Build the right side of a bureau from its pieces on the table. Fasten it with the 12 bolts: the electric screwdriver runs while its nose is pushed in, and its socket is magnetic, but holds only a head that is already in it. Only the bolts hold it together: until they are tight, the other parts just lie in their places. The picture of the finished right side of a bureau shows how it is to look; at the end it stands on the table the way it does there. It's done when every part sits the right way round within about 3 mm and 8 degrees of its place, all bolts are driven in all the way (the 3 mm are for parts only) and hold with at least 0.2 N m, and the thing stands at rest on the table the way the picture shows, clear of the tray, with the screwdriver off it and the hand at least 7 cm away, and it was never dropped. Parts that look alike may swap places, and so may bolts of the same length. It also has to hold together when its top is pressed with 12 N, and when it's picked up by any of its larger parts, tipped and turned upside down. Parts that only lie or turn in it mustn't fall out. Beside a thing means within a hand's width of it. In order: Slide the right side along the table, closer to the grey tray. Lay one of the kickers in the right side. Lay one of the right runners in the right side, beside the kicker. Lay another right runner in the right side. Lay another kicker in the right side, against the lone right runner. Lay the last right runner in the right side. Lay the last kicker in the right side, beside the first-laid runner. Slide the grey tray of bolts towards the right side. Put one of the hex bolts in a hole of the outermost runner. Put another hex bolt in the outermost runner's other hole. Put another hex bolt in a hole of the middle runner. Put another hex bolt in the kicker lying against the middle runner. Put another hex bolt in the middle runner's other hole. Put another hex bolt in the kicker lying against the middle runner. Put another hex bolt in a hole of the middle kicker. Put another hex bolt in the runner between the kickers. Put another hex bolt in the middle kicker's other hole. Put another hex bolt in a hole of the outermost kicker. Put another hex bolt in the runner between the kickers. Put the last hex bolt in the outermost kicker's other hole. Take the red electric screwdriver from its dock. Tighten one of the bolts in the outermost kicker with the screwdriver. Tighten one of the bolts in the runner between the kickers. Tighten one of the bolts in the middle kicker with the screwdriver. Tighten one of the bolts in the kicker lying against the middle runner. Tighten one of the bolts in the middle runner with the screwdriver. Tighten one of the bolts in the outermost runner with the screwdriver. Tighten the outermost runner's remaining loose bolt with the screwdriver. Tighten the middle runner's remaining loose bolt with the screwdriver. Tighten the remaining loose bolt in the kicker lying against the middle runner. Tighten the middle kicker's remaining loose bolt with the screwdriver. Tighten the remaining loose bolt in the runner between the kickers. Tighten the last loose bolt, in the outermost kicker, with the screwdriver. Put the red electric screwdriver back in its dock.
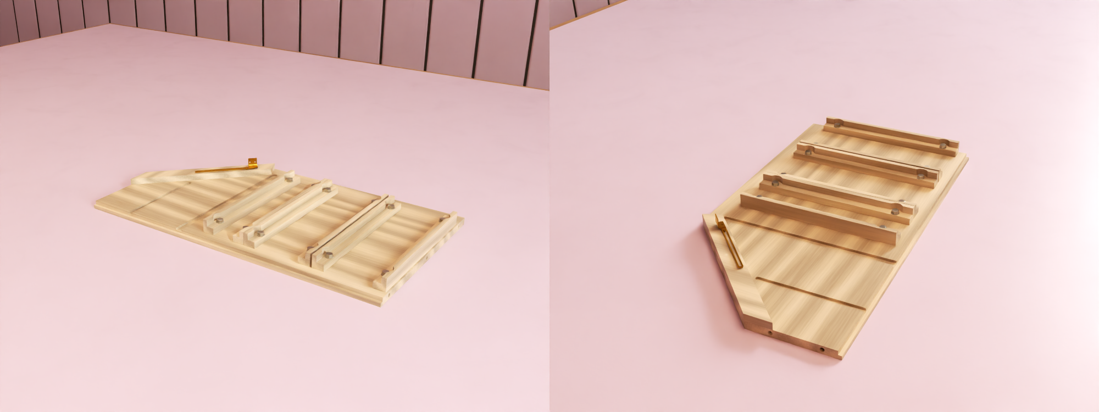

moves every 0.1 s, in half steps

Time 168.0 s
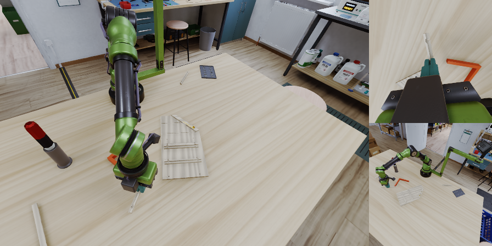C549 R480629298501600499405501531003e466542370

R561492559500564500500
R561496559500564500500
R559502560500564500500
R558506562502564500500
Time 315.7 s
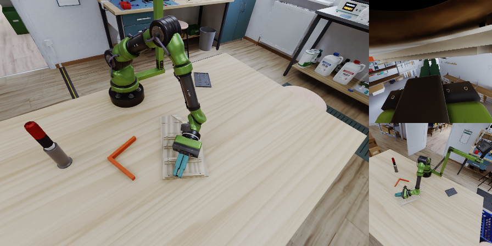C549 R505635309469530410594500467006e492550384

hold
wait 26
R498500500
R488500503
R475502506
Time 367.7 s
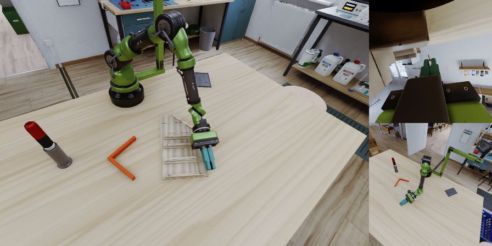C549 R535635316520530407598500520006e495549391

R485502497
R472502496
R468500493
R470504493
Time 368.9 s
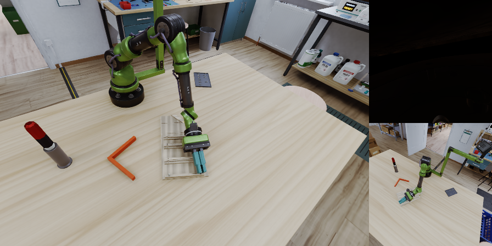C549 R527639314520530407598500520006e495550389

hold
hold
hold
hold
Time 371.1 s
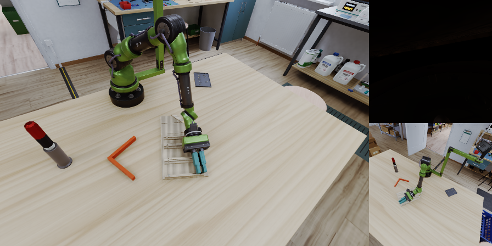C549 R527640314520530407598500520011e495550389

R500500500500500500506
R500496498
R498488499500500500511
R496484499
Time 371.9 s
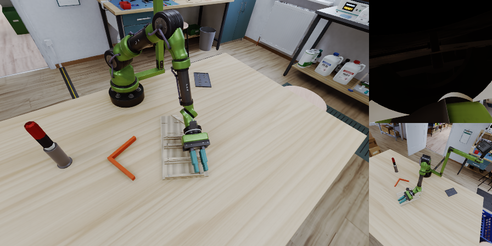C549 R527636314520530407598500520022e494548390

hold
hold
hold
hold
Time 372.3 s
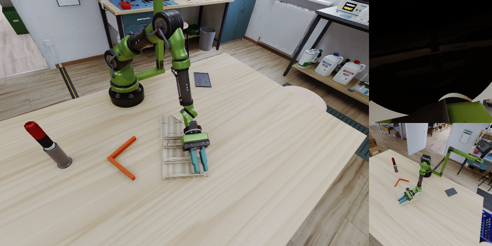C549 R527636314520530407598500520022e494548390

hold
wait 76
R501494506502502500500
R504486516504506501500
R510478535511516502500
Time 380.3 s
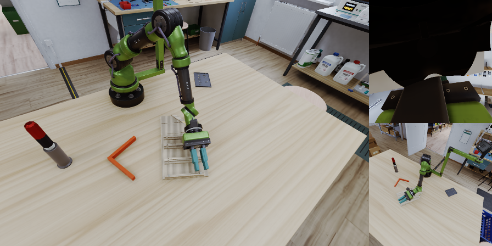C549 R527635315518531407598499519022e493546391

R519474561519528502500e487468532
R526472582525536500500
R526474592527538500500
R526480599528540497500
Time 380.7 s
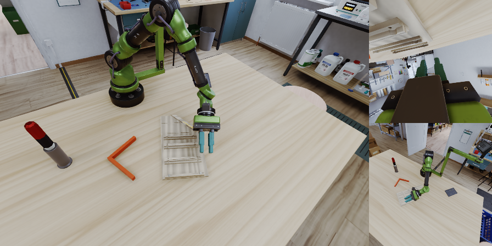C549 R532629331496546411600499495022e491540399

R525486603528540497500
R524492607530540495500
R524494607529540493500
R521496606527538492500
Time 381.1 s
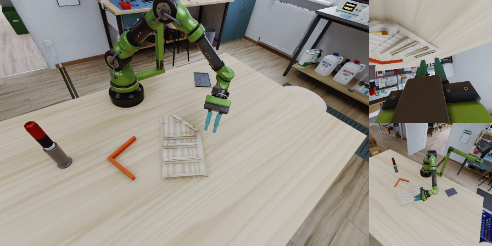C549 R537626354474564428594499466022e493540404

R518498609524538490500
R515500607521538487500
R513502608521536487500
R511502608521536485500e505504505
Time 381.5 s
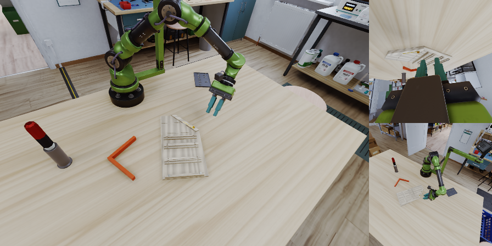C549 R540626375465576446583499444022e495541407

R510504611519536483500
R505504608517534484500
R504504610517534484500
R501506609516534482500
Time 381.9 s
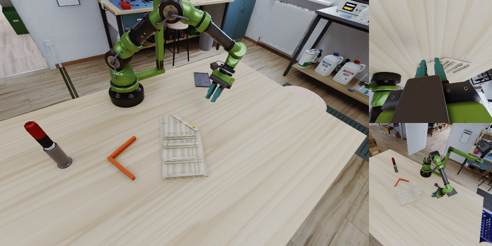C549 R542627402463588470563499422022e495540409

R499510609514532480500
R495510608511532479500
R493512607511534479500
R490514603511534479500
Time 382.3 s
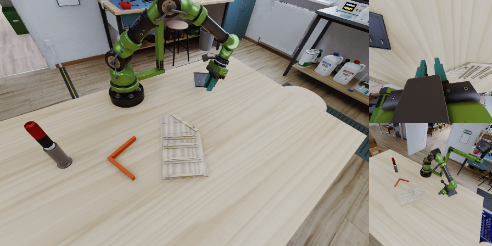C549 R541629425472595486542499409022e492537413

R485518602509534477500
R483522603509534477500
R481526603507534478500
R482528599505534476500
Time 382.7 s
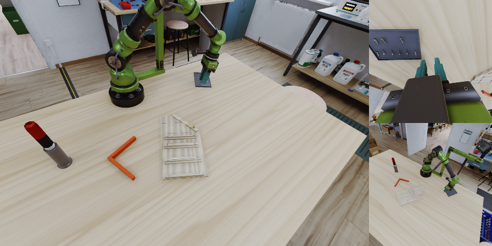C549 R537634448486599497518499402022e489534418

R481528591503532477500
R482528572504526481500e495496530
R490528544504516489500e509506510
R496522517501508496500
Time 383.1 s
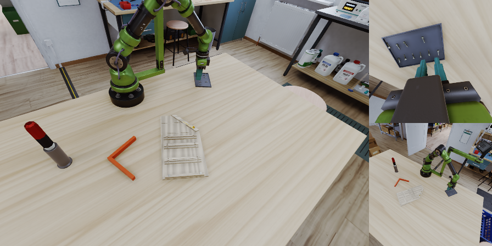C549 R534640463499600500499500400022e488533425

R499510504
hold
hold
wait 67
R500500500500500500491
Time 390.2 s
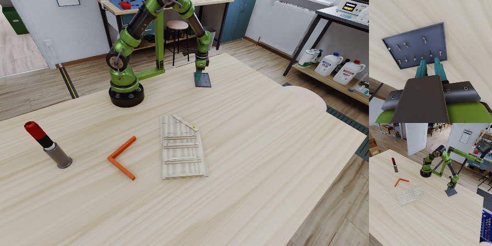C549 R534641464500600500498500400022e489534425

R501508498501502506500
R501516494501502514490
R501518496501502512500
R502516500499502506500
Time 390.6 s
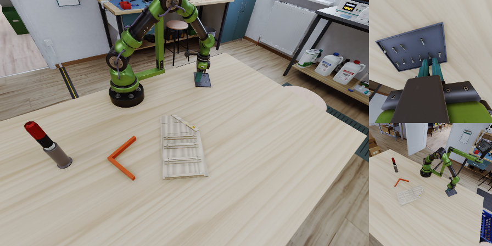C549 R534644463493600501497501400012e492537424

R500512500
R500510500
R500508500e507506494
R500506500
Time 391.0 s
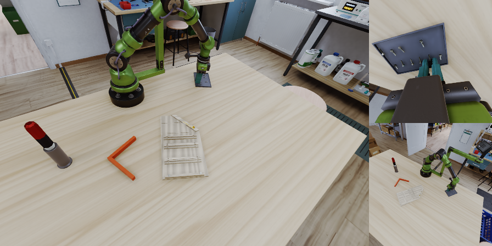C549 R534646463492600501496500400012e494538424

hold
hold
R500504500500500500488
hold
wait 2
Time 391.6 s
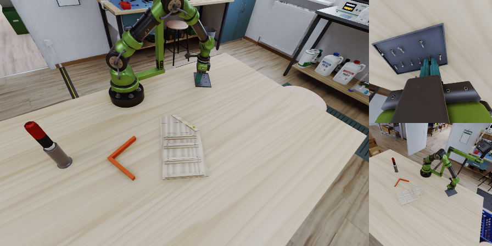C549 R534646463492600500496500400006e494538424

R498504500
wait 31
R498500500
R498484500
R499468494500498502500
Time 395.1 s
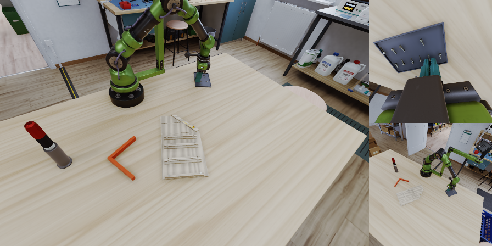C549 R534644463492600501496500400006e494538424

R502456475499492506500
R503454452499484513500
R503458425498476519500
R504466406497470523500
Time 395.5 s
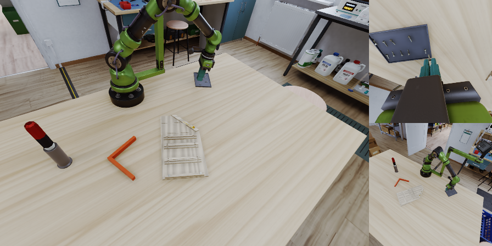C549 R534636453484599499508500400006e491535418

R505472398496468526500
R502476397494468526500
R502480395493468524500
R499482393491468523500
